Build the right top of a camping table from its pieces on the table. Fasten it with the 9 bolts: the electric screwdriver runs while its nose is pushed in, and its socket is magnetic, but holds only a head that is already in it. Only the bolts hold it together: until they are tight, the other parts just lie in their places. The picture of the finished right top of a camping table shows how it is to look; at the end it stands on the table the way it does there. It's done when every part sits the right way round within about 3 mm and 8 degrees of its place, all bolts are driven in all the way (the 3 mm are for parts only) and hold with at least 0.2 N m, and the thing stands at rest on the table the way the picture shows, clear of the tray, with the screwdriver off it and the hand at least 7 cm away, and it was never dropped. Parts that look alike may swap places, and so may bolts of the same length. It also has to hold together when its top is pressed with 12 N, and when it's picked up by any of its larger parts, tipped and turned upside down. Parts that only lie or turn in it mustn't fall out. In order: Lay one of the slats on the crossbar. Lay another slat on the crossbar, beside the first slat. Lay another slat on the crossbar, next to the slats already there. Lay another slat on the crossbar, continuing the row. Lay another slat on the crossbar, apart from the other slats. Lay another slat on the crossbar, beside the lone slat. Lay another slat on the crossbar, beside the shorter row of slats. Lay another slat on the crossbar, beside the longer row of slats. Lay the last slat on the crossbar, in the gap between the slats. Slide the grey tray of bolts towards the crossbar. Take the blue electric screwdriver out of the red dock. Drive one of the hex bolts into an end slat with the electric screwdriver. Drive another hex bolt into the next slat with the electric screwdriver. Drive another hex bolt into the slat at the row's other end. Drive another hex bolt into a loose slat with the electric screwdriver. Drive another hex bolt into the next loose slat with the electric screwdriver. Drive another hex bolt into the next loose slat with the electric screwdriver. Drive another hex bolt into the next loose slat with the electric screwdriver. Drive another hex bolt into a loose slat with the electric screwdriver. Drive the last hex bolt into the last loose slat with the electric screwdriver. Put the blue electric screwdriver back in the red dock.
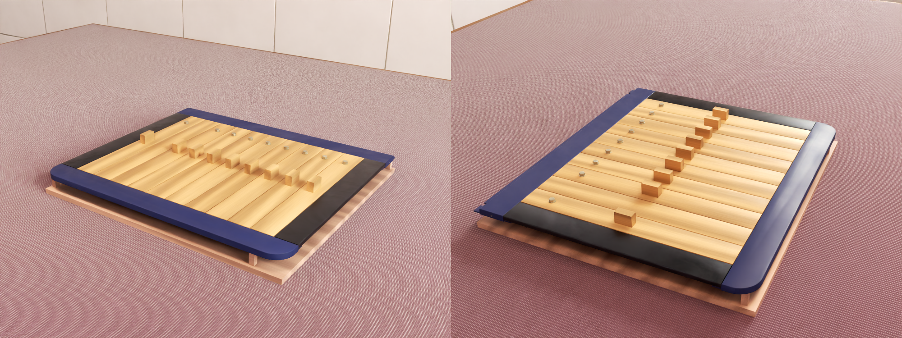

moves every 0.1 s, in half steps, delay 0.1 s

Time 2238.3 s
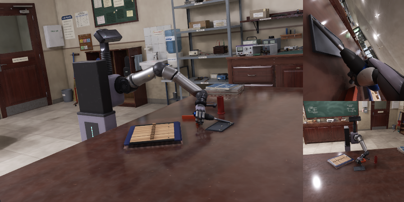C512 R557625680475590465492462408000t513547599i519542600m504532601r491538596e509552738

Ri498492496
Rt510518489
Ri498490495m500497498
Ri499489495m500498499
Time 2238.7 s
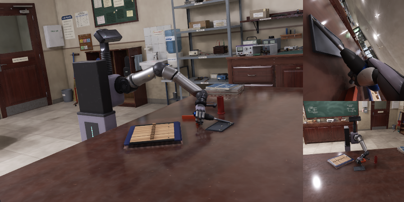C512 R557625680475590465492462408000t512547599i518543601m504532600r491538596e509552738

hold
Ri498491496
Ri497494497m500497498
hold
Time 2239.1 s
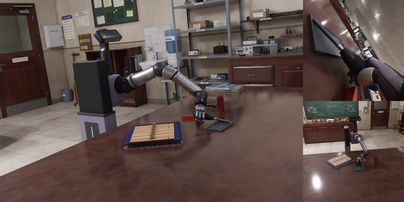C512 R557625680475590465492462408000t514547599i520543601m504532601r491538596e509552738

Ri497492496
Ri497490496m500497499
hold
Ri499488494
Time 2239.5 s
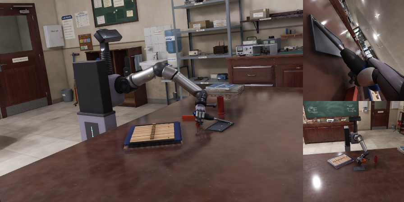C512 R557625680475590465492462408000t511547599i517543601m504531600r491538596e509552738

R501496502t512519489i500487493m500500501
hold
R503496501t512519488
R503496501i499488494
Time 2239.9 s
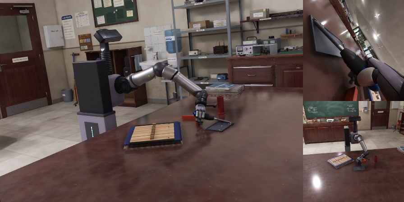C512 R557625680475590465492462408000t512546599i517543601m504531600r491538596e509552738

R503496501
Rt511519489i499490495
R504496502t510518489i498492496m500498499
Ri497493497
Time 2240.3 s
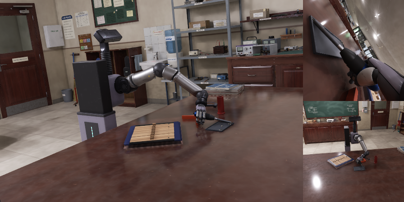C512 R557625680475590465492462408000t514547599i520542601m504533601r491538596e509553738

R505496501t509518490m500497498
R499496503i497491496m500496498
Ri498489494
Rt510518489i499488494m500497499
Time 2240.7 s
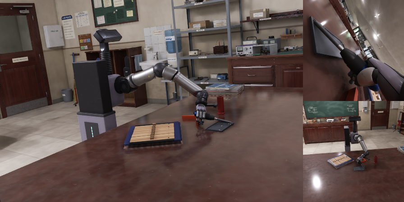C512 R558625680475590465492462408000t512547599i518543601m504532601r491538596e509553738

Rm500498499
hold
Rt513519488i501486492m500500501
Ri501486492m500501502
R497492502t513520488
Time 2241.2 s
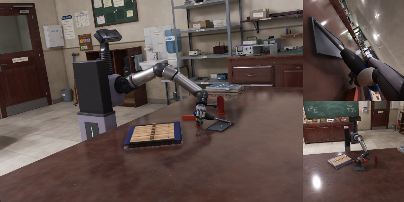C512 R558625680475590465492462408000t510546599i516543601m504531599r491538596e509553738

R492488502t512519488i500488494
R487480505i499489495m500502502
R483476507
R479474508i499489494m500501501
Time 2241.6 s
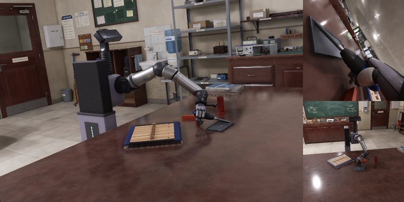C512 R557624680475590465492462408000t512547599i517542600m504532601r491538596e508551738

R477478509t510518489i498490495m500497498
Ri498491496m500496497
Rt509518490i497492497m501495497
Ri497492496m500497498
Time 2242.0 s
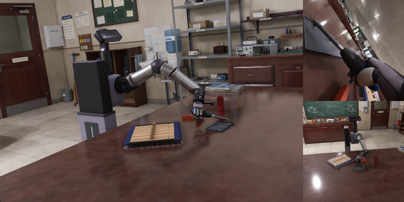C512 R554621681475590465492462408000t513547599i519542601m504532601r491538596e506547738

Rm500498500
Rt511519488i499488493m500500501
Ri500487493m500500501
hold
Ri499489494m500500501
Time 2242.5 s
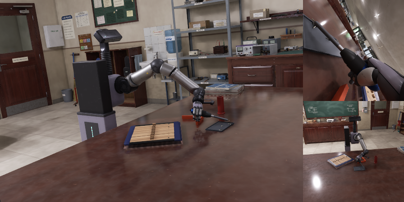C512 R553621681475590465492462408000t512547599i517542600m504531600r491538596e506546738

Ri500488494m500501501
hold
Rt511518489i499489495m500499500
Ri500488494m500498500
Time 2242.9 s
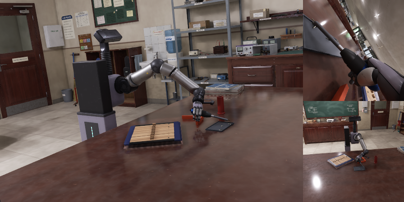C512 R553621681475590465492462408000t511547599i517542600m504531600r491538596e506546738

hold
Ri500487493m500500501
Ri500488493
Ri500488494
Ri499490495
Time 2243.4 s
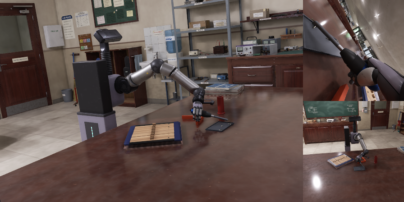C512 R553621681475590465492462408000t512546599i518542600m504531600r491538596e506547738

Rm500499500
Ri499489494
Rt513519488i500488493m500501501
Ri499489494m500500501
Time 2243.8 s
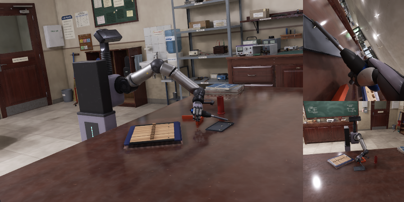C512 R553621681475590465492462408000t512546599i518542600m504531601r491538596e506547738

Rt510518489i498493497m500498499
Rm500498499
Ri497493497m500497498
Ri498491496m500496498
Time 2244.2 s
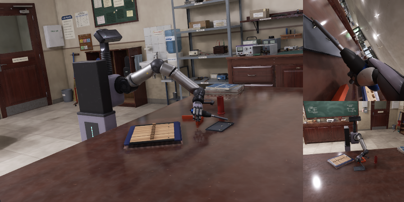C512 R553621681475590465492462408000t513547598i519543601m504532601r491538596e506547738

Ri498490495
hold
Rt509518490i497492496
hold
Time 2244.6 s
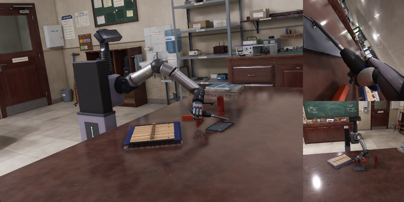C512 R553621681475590465492462408000t513547599i519542600m504532601r491538596e506546738

Ri498490496
Rt511518489i499489494m500498499
Ri499488494
Ri499489494
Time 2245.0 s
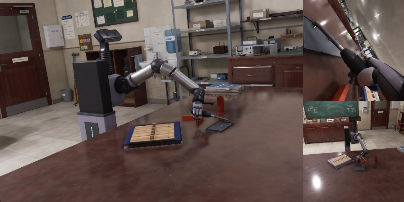C512 R553621681475590465492462408000t512547599i518542600m504531600r491538596e506546738

Ri498491496
hold
Ri498490495
Ri499488494
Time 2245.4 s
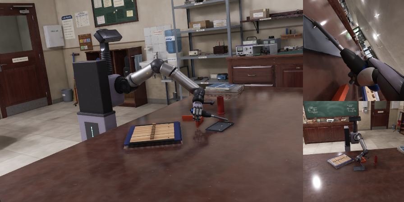C512 R553621681475590465492462408000t512547599i517543601m504531600r491538596e506546738

hold
Ri499489494
Ri498491496
hold
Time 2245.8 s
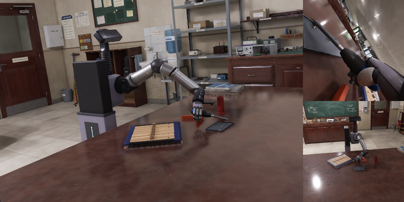C512 R553621681475590465492462408000t513547599i519542600m504532601r491538596e506547738

Ri498490495
hold
Ri498490495
Rt508517490i497494497m500496498r500499499
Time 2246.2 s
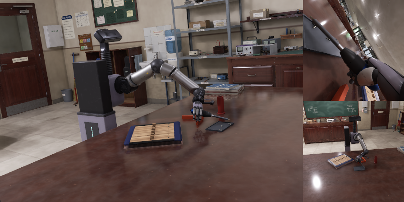C512 R553621681475590465492462408000t514547599i521542600m504532601r491538596e506547738

hold
hold
Ri498490495
hold
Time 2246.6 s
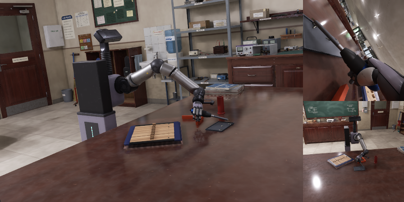C512 R553621681475590465492462408000t513547598i519543600m504532601r491538595e506547738

Ri497491496m500496497
Rt506516491i495497499
Ri496495498
Rt509517491i498489495
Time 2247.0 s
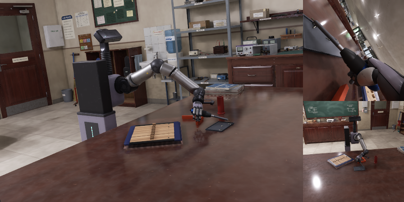C512 R553621681475590465492462408000t513547598i519543601m504531600r491538595e506547738

Ri498488494
Rt510517490m500497499
Rt511518489i499488493
Ri498490495
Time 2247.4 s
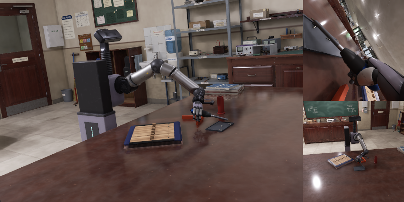C512 R553621681475590465492462408000t513547599i519542600m504532600r491538595e506547738

Rt509517490
Ri497491496m500496497
Ri497492496
Ri498490494
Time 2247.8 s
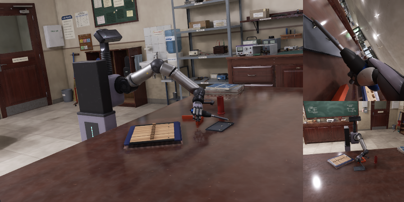C512 R554621681475590465492462408000t512547598i517543601m504531600r491538595e506547738

Ri500487493m500498500
hold
Ri499488494
hold
Rm500497498
